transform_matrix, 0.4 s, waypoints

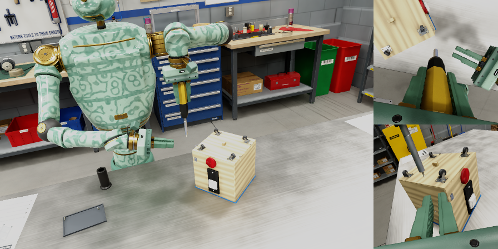R 460 168 210, 17 96 -21, 98 -19 -8, 9. L 460 233 376, -1 0 -100, 0 -100 0, 28. Base. Camera 1318 51 730, -87 19 -46, 26 96 -9
right matrix: 0.121 0.978 0.169 0.460 0.192 -0.190 0.963 0.168 0.974 -0.084 -0.211 0.210; gripper: 0.009
left matrix: 1.000 0.004 -0.009 0.460 0.004 -1.000 -0.004 0.233 -0.009 0.004 -1.000 0.376; gripper: 0.028
base: 0.000 0.000 0.000

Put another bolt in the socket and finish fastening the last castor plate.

right matrix: 0.493 0.859 0.142 0.474 0.472 -0.400 0.786 0.077 0.731 -0.320 -0.602 0.167; gripper: 0.010
left matrix: 1.000 0.005 -0.008 0.430 0.005 -1.000 -0.006 0.308 -0.008 0.006 -1.000 0.376; gripper: 0.000
